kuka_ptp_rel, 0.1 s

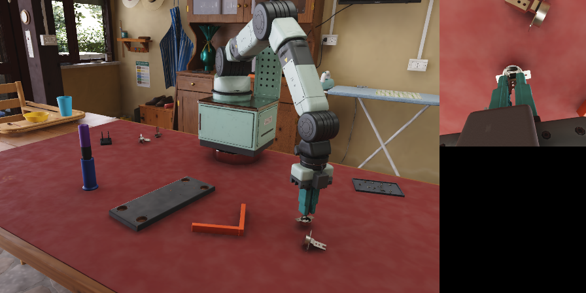R joints -46 62 6 82 -10 36 6, 360 399 815, 0 -1 -100, 78 -63 1, 12. Camera 1125 572 1240, -82 -47 -33, -51 86 2

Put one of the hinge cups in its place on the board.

PTP_REL {A1 0.94, A2 -2.48, A3 0.17, A4 3.10, A5 -0.57, A6 -0.37, A7 -1.24}
GRIP(0.0)
